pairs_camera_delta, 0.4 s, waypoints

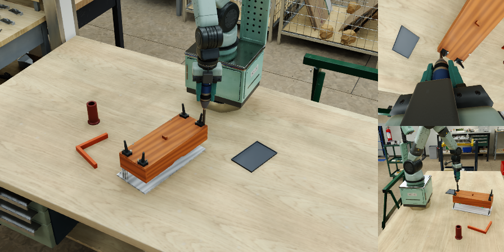R 56 -101 1785, -3 81 59, -100 -1 -5, 37. Camera 1239, 0 -80 -61

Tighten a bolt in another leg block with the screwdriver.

position x=+0 y=+3 z=+3 rotation rx=+0.1 ry=+0.2 rz=-0.1 grip=-10
